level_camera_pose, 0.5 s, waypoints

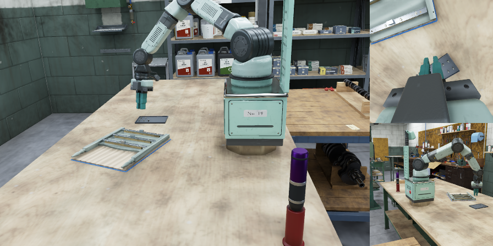R -221 428 1474, -11 98 -16, -83 0 55, 11. Camera 1284, -2 33 94, 100 5 0
R445607618489598484417500555011

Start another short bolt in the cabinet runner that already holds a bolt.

R449612629497593464400500509011
